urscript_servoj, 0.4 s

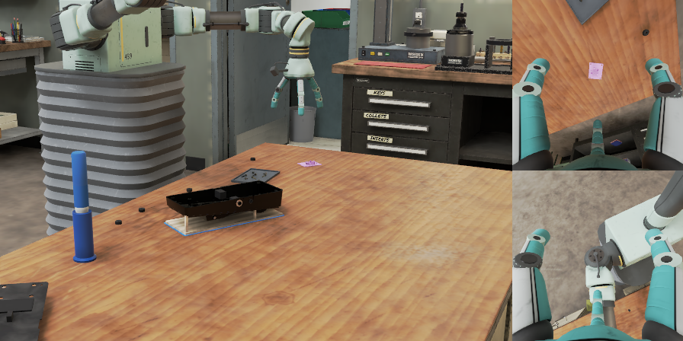R joints 105 17 -7 108 -45 125 -97, 98 -218 641, -71 23 -67, 64 60 -47, 142, tips 0 -82 147, 71 41 147, -71 41 147. L joints 91 40 -92 92 124 -107 87, 538 225 188, 0 0 -100, -100 0 0, 142, tips 0 82 147, 71 -41 147, -71 -41 147. Torso joints 366. Base. Camera 1442 -1809 576, -44 86 -26, 89 46 0
servoj([1.8343, 0.2976, -0.1213, 1.8792, -0.7860, 2.1736, -1.6858]) # right
rq_move(0) # right
set_thumb([0.000, -0.082, 0.147]) # right
set_index([0.071, 0.041, 0.147]) # right
set_middle([-0.071, 0.041, 0.147]) # right
servoj([1.5910, 0.6938, -1.6116, 1.6133, 2.1724, -1.8654, 1.5136]) # left
rq_move(0) # left
set_thumb([0.000, 0.082, 0.147]) # left
set_index([0.071, -0.041, 0.147]) # left
set_middle([-0.071, -0.041, 0.147]) # left
set_torso([0.366])
set_base([0.000, 0.000, 0.0000])

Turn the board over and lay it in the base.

servoj([1.8343, 0.3063, -0.1400, 1.8844, -0.8084, 2.1701, -1.7001]) # right
